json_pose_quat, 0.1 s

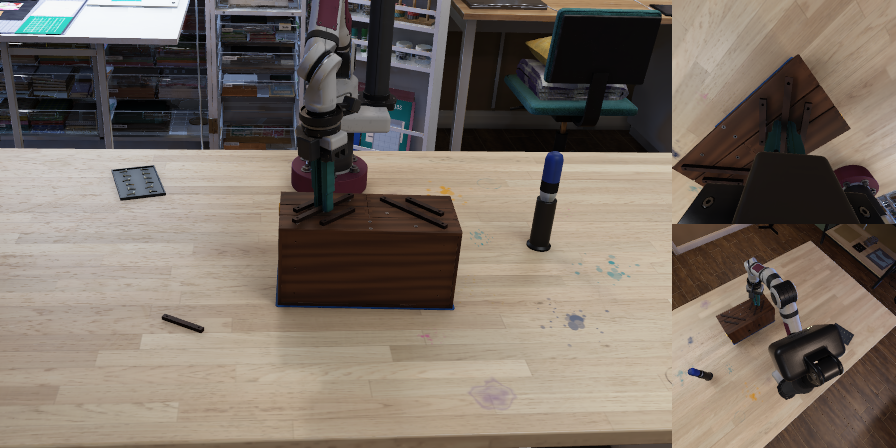R 427 -49 171, -6 7 -100, -75 -67 0, 8. Camera 1669 -161 808, -87 9 -48, 8 100 4
{"arm": {"position": [0.427, -0.049, 0.171], "rotation": [0.019, -0.912, 0.408, 0.041], "gripper": 0.008}}

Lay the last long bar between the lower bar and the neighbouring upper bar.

{"arm": {"position": [0.427, -0.049, 0.167], "rotation": [0.019, -0.912, 0.408, 0.040], "gripper": 0.000}}
